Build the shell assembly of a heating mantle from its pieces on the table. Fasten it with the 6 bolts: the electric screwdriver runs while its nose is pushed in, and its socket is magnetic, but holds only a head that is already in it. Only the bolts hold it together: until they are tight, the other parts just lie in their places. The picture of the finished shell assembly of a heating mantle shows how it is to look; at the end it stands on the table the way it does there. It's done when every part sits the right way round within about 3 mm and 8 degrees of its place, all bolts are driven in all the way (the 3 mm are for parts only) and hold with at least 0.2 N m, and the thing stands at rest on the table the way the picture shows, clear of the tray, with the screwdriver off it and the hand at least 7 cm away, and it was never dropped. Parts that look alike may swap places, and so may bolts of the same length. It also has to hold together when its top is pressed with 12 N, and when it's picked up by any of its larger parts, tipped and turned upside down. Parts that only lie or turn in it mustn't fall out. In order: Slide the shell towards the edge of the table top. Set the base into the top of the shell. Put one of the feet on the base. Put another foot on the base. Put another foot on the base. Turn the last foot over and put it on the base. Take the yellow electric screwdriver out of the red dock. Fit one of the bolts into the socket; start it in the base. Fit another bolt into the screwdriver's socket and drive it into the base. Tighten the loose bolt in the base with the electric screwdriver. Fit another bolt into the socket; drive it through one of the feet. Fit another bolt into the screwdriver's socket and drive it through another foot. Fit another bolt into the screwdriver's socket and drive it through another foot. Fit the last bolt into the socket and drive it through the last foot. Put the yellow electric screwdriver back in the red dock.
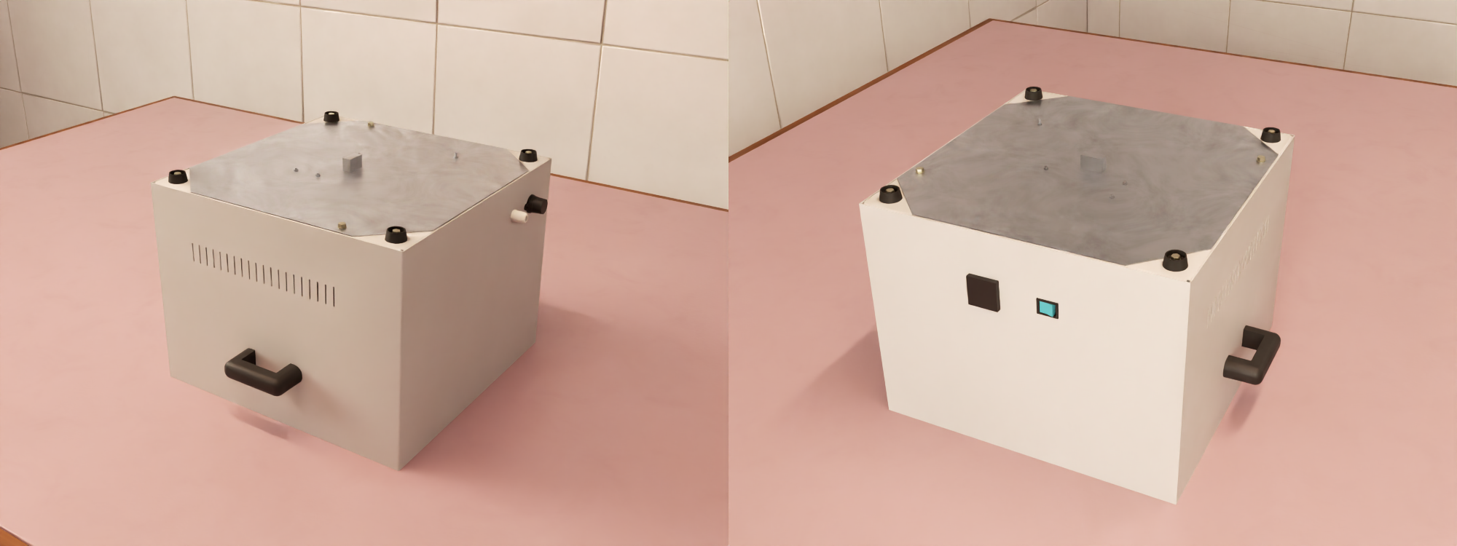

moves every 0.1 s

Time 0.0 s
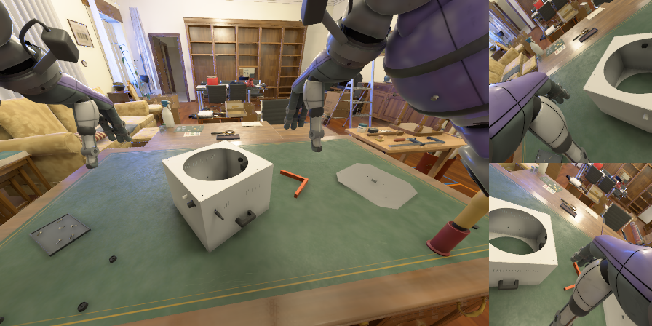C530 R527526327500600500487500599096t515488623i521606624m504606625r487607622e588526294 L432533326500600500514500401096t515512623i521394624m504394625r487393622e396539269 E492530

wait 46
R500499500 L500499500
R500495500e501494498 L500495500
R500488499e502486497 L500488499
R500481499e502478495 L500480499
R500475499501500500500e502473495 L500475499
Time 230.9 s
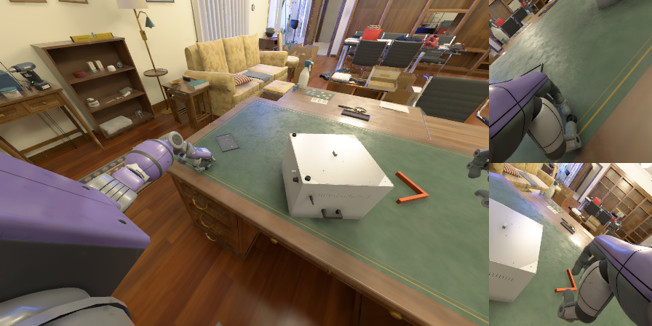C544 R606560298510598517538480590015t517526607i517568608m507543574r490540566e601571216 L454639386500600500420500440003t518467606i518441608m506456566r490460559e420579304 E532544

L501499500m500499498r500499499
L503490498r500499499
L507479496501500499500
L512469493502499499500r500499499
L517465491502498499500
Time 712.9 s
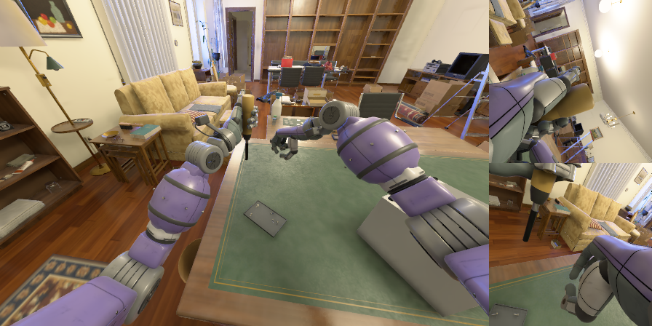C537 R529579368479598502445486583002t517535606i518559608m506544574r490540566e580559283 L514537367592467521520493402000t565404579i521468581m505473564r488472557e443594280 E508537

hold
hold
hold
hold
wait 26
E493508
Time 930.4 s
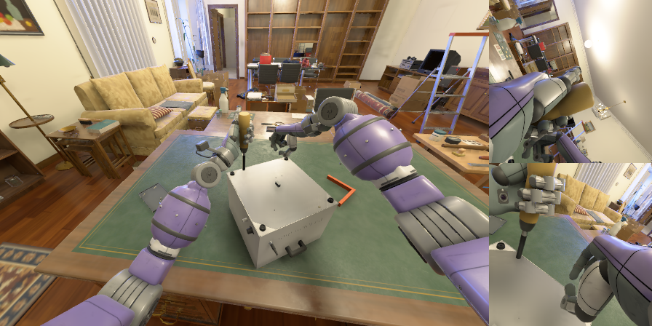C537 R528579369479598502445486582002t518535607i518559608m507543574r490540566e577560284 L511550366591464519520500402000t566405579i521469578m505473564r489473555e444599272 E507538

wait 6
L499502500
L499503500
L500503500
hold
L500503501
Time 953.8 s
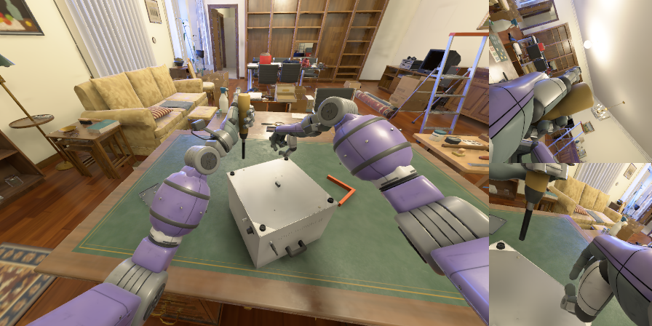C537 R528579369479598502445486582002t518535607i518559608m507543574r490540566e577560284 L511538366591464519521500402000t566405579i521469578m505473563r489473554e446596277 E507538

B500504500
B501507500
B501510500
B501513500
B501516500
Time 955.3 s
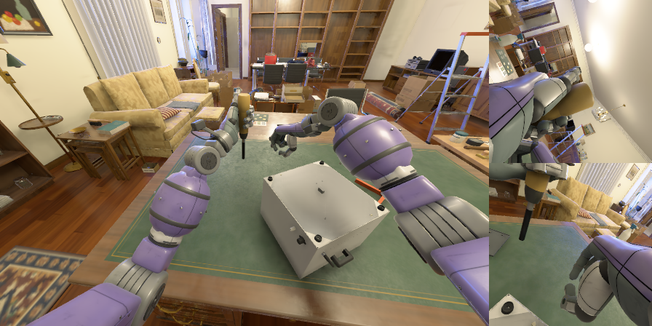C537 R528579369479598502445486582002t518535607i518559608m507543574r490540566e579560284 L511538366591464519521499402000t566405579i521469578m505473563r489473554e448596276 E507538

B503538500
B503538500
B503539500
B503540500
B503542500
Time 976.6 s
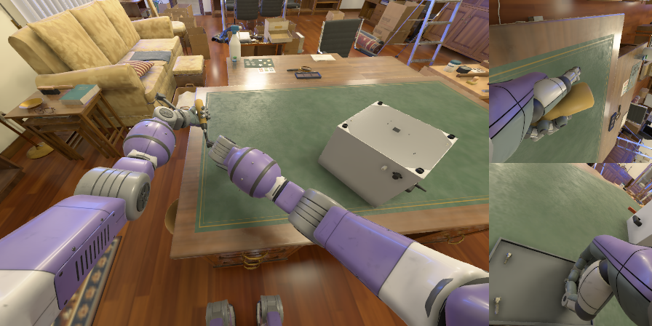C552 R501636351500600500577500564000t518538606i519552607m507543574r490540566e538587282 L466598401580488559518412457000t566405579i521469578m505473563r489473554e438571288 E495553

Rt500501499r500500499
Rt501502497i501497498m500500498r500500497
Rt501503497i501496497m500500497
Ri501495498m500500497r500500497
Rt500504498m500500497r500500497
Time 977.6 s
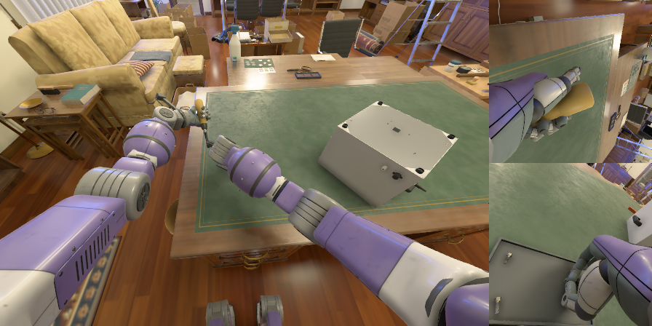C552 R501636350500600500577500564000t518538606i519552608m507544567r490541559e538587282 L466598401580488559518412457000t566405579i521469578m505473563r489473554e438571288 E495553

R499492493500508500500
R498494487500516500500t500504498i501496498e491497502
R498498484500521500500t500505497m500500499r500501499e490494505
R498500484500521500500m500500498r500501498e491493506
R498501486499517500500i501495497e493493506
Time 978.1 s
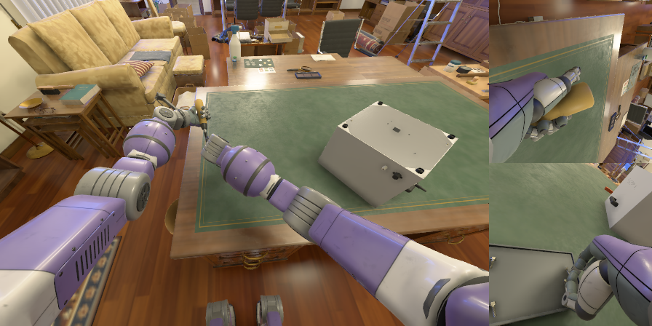C552 R500634344499600501591500540000t518539606i520552608m507544565r490542558e534585283 L466598401580488559518412457000t566405579i521469578m505473563r489473554e438571288 E495553

R499503490499512499500t500505498m500501498
R500505495500507499500e497497503
R501506498500503500500r499501499
R501504500
hold
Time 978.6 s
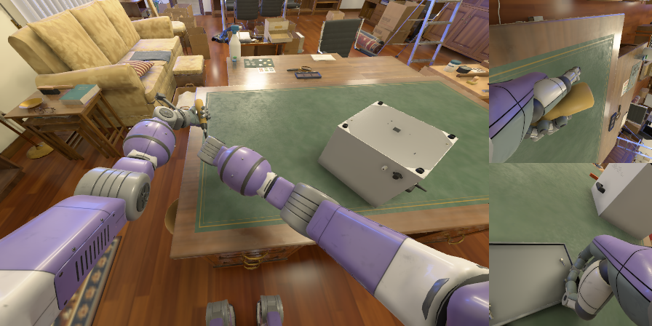C552 R500636341500600500596500529000t518539606i520552608m507545563r489543556e533584284 L466598401580488559518412457000t566405579i521469578m505473563r489473554e438571288 E495553

Rt500504498
hold
Rr501499501
Rm500499501
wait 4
R500501500
hold
Rt501504498
hold
Rm500501499
Rr500501499
hold
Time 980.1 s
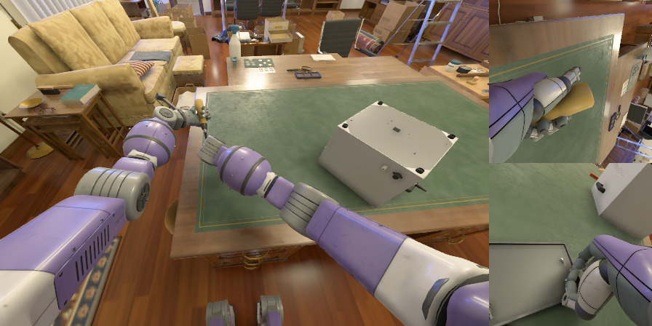C552 R500636341500600500596500529000t518539606i520552608m507545563r490543557e533584284 L466598401580488559518412457000t566405579i521469578m505473563r489473554e438571288 E495553

Re497503495
hold
hold
hold
Rt500503499i500497498
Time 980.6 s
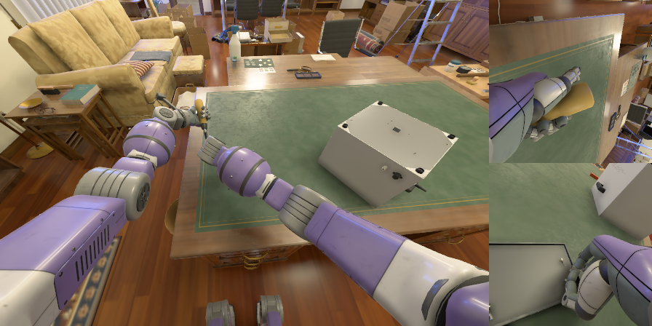C552 R500636341500600500596500529000t518539606i520551608m507545563r490543556e532585283 L466598401580488559518412457000t566405579i521469578m505473563r489473554e438571288 E495553

Rt500501500i500499500
Rt500499500i500501500
Rt500498500i500502500
Rt500498500i500503500
Rt500497500i500504501
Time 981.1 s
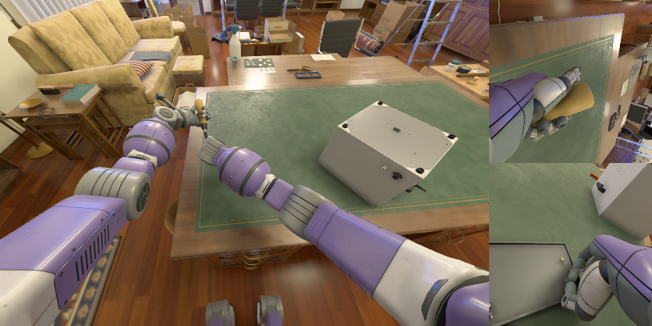C552 R500636341500600500596500529000t518537606i520552607m507545563r490543556e532585283 L466598401580488559518412457000t566405579i521469578m505473563r489473554e438571288 E495553

Rt500496500i500506501
Rt500496500i500506501
R501500500t500496500i499506501
hold
hold
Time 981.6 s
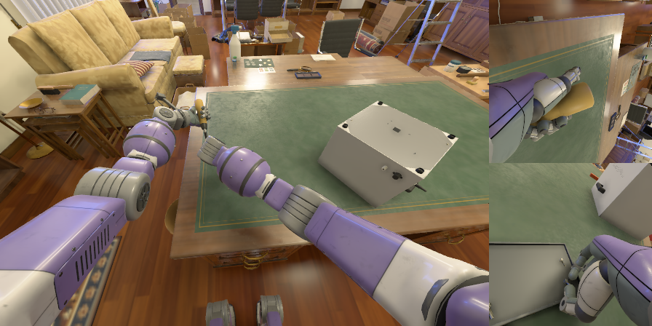C552 R500636341500600500596500529004t518532606i519558608m507545563r490543556e532585283 L466598401580488559518412457000t566405579i521469578m505473563r489473554e438571288 E495553

Rt500500501
Rt500502500i499502500m499498511r500497510
R500498499t500502499i499499499
R500496499t500504498i500496498m500499506r500498506e504497504
R500492500t500504498i501495498m500500497r500500497
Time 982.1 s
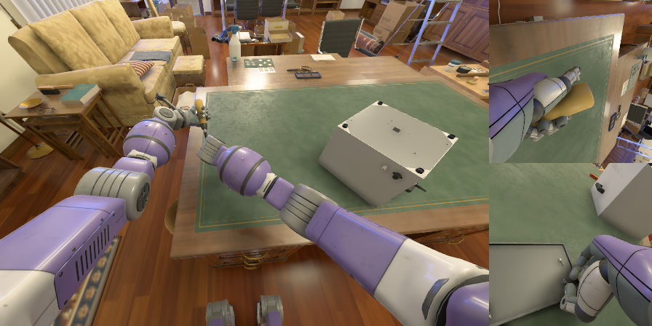C552 R500635341500600500596500529000t518535605i519557607m506543572r490540564e532584284 L466598401580488559518412457000t566405579i521469578m505473563r489473554e438571288 E495553

R501490501m500500497r500500497
R503490502500497502500t500499501i500503501m500500502r500500503
R507492502499494504500i499504502m500500502e519501503
R513497503499491506500m500500502
R518501504499488508500m500500502
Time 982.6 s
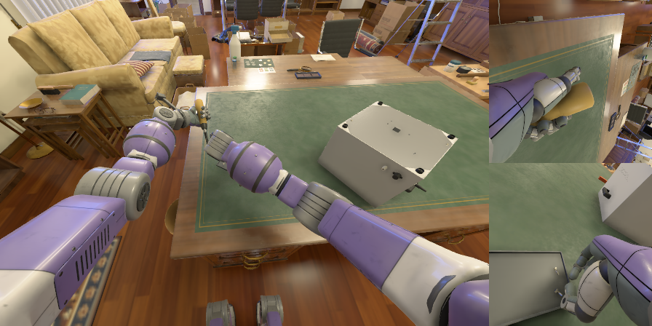C552 R504632342493600499592506538001t518535606i518559608m506543571r490540566e540585285 L466598401580488559518412457000t566405579i521469578m505473563r489473554e438571288 E495553

R519503504500486509500
R519502504500486509500m500500502
R520502504500486509500
R519503504499486509500
R519503505499486509500m500501501
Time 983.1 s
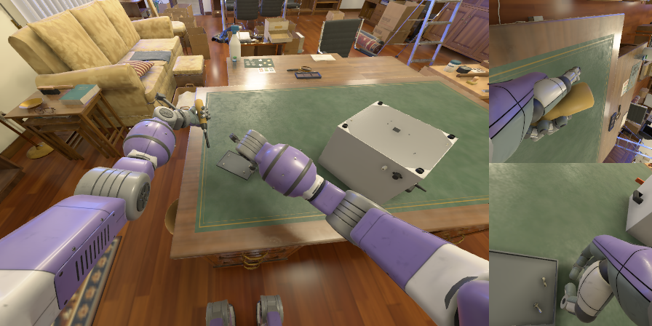C552 R513633344478597495577521560001t518535606i518559608m506543574r490541566e559587281 L466598401580488559518412457000t566405579i521469578m505473563r489473554e438571288 E495553

R518502505499487509500
R517501504500488508500
R513501502500491507500
R507501501500495504500
hold
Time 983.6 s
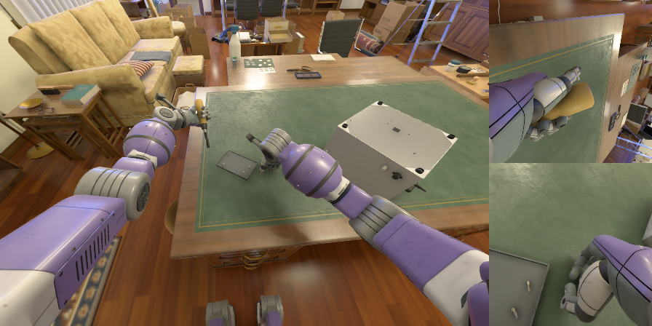C552 R519633345468594490564529572002t518535606i518559608m506544574r490541566e571587277 L466598401580488559518412457000t566405579i521469578m505473563r489473554e438571288 E495553

hold
hold
hold
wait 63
L506504498498498503500
L516510494497496506500
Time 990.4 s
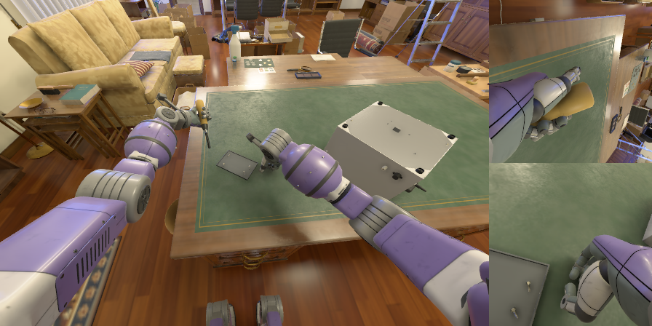C552 R519633345469594490564529571002t518535606i518559608m506544574r490541566e571587277 L468600401579491561522412458000t566405579i521469578m505473563r489473554e438572287 E495553

L528516489496495510500
L533518487496493512500
L537520485496492513500
L537520485496492513500
L533520487495492512500
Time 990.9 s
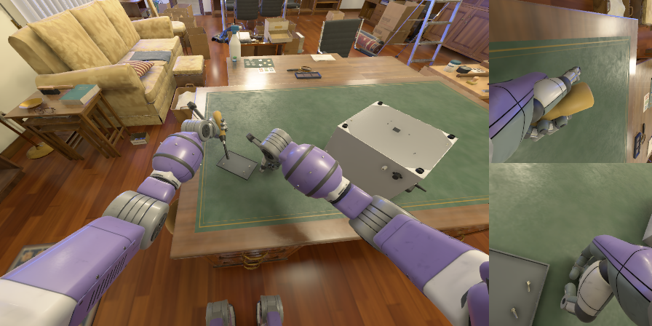C552 R519633345469594490564529571002t518535606i518559608m506544574r490541566e571587277 L485611394571511570545417468000t566405579i521469578m505473563r489473554e445582280 E495553

L528517488496492511500e525507494
L525513490497494509500e518504497
Re503498502 L520511492497495507500e512500500
L511506495498497505500
L505501498
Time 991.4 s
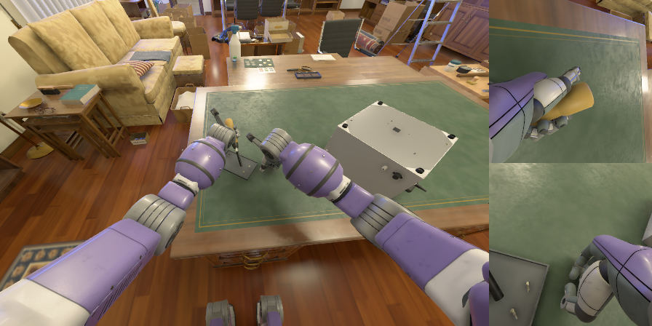C552 R519633345469594490564529571002t518535606i518559608m506544574r490541566e571586278 L495617390562522575558422475000t566405579i521469578m505473563r489473554e453584278 E495553

L501500499
L499499500499500500500
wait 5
L500500500
hold
hold
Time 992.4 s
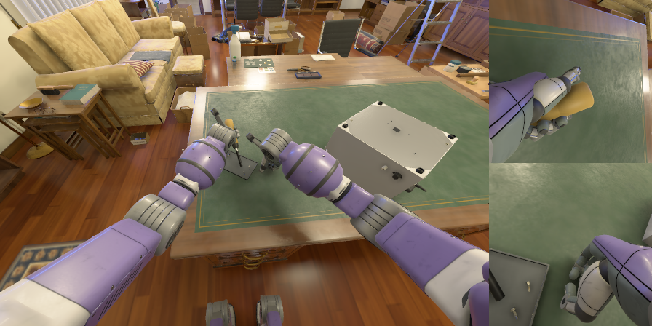C552 R519633345469594490564529571002t518535606i518559608m506544574r490541566e571586278 L495617390562522575557422476000t566405579i521469578m505473563r489473554e454584278 E495553

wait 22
L501501499
L500504499499499500500
L501506498
L502505497500499500500
L503504498
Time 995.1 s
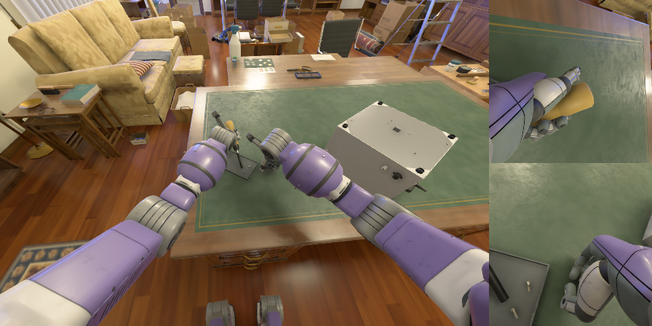C552 R519633345469594490564529571002t518535606i518559608m506544574r490541566e571586278 L495619389561522576558422476000t566405579i521469578m505473563r489473554e455585277 E495553

L501504499
L500503500
L500503500499500500500
L500502500
L500502499
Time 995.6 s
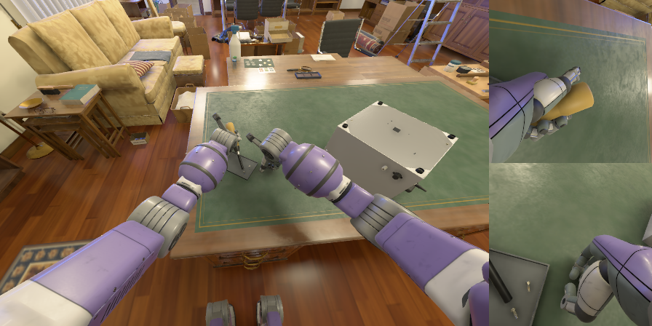C552 R519633345469594490564529571002t518535606i518559608m506544574r490541566e571586278 L495621389561522576557421477000t566405579i521469578m505473563r489473554e455585277 E495553

L501500498
L501500497
hold
L500500498
hold
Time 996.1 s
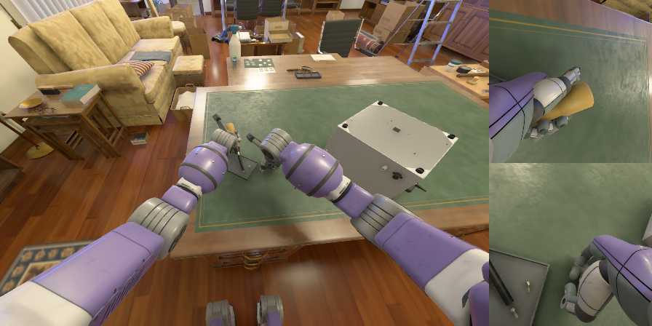C552 R519633345469594490564529571002t518535606i518559608m506544574r490541566e571586278 L496621388561523576557421477000t566405579i521469578m505473563r489473554e455586276 E495553

hold
hold
hold
Le537506486
hold
hold
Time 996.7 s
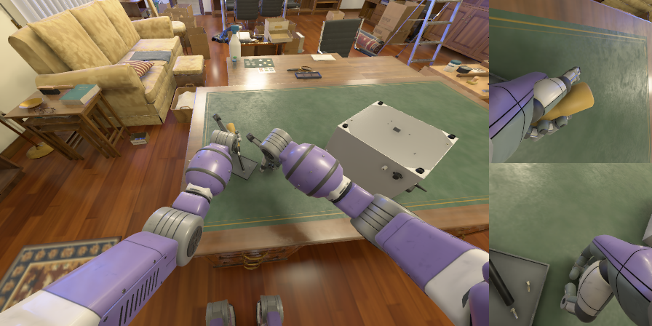C552 R519633345468594490564529571002t518535606i518559608m506544574r490541566e571586278 L496621388562522575557421477000t566405579i521469578m505473563r489473554e463587273 E495553

hold
hold
hold
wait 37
L501500499
L502499498e496501499
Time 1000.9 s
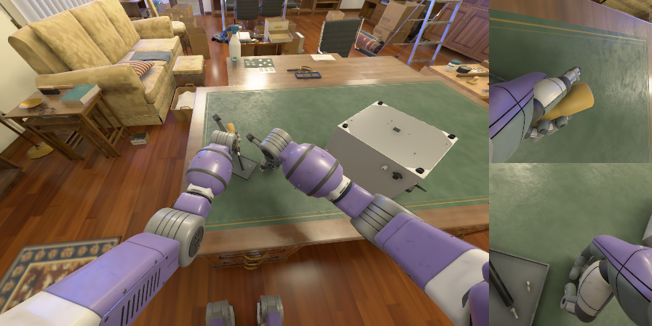C552 R519633345469594490564529571002t518535606i518559608m506544574r490541566e571586278 L496621388561522576557421477000t566405579i521469578m505473563r489473554e464587273 E495553

L502499497
L500500497e493502498
L502500496
L502499494e494504496
L503499494
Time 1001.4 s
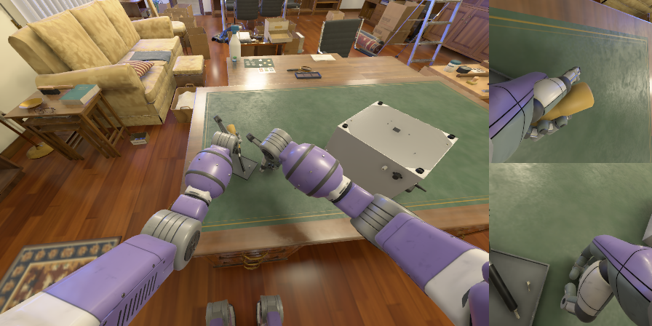C552 R519633345469594490564529571002t518535606i518559608m506544574r490541566e571586278 L497621386561522576557421477000t566405579i521469578m505473563r489473554e462589272 E495553

L502500494e493504496
L502500495
L501501495e493502498
L502500496
L501499496e493502498
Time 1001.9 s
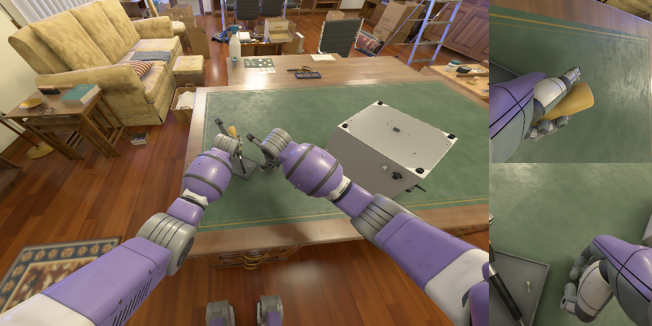C552 R519633346469594490564529571002t518535606i518559608m506544574r490541566e571586278 L498621383561522576557421477000t566405579i521469578m505473563r489473554e459590270 E495553

L501499496
Le493501500
L501500498
L501500498e493499501
hold
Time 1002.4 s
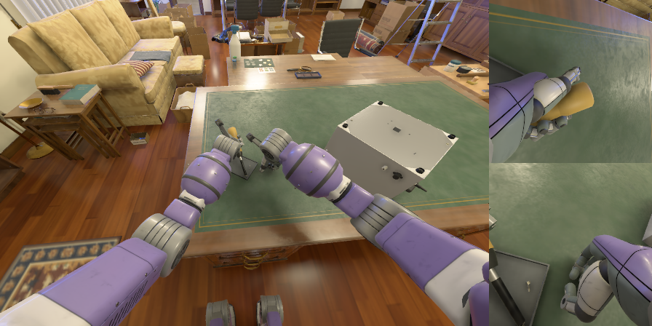C552 R519633345469594490564529571002t518535606i518559608m506544574r490541566e571586278 L498621381561522576557421477000t566405579i521469578m505473563r489473554e456591270 E495553

hold
hold
hold
hold
hold
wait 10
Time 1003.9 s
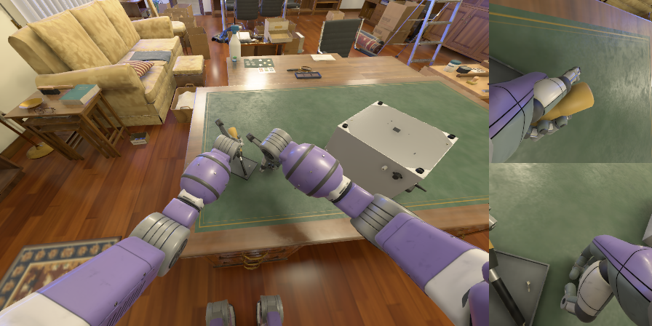C552 R519633345469594490564529571002t518535606i518559608m506544574r490541566e571586278 L498621381561522576557421477000t566405579i521469578m505473563r489473554e455590270 E495553

hold
hold
hold
hold
hold
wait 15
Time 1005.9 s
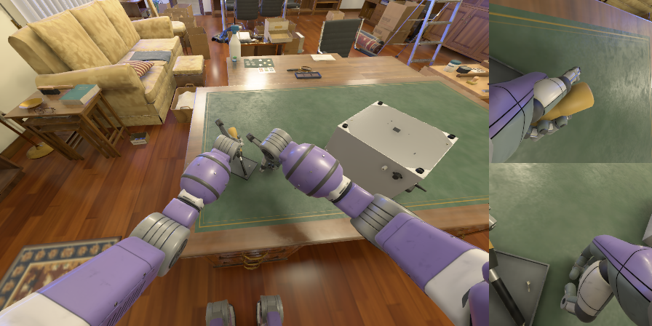C552 R519633345469594490564529571002t518535606i518559608m506544574r490541566e571586278 L498621381561522576557421477000t566405579i521469578m505473563r489473554e455590270 E495553

hold
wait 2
L499498500501500499500
L499497500502502495500e490500500
L500498500502503493500
L501499499501503495500
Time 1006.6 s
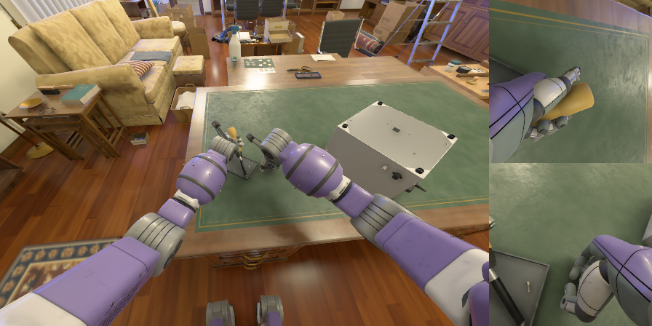C552 R519633345469594490564529571002t518535606i518559608m506544574r490541566e571586278 L498621381565516574551418474000t566405579i521469578m505473563r489473554e453591270 E495553

L502499497501502497500
L501499499501503495500
L501499501501504493500e487499502
L500499499501502495500
L500498498501501497500
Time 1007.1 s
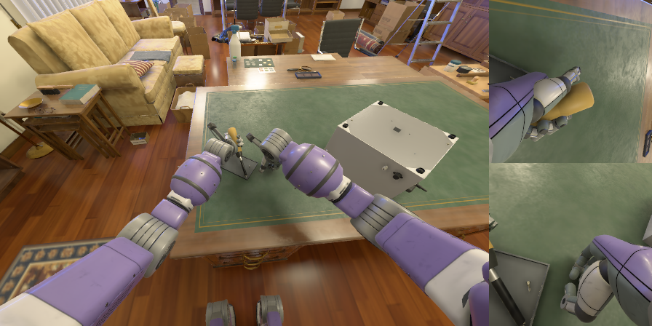C552 R519633345469594490564529571002t518535606i518559608m506544574r490541566e572586278 L499619381569509572543415470000t566405579i521469578m505473563r489473554e449591270 E495553

L502497499502503495500
L501498500502504493500
L500499499
hold
L501500499
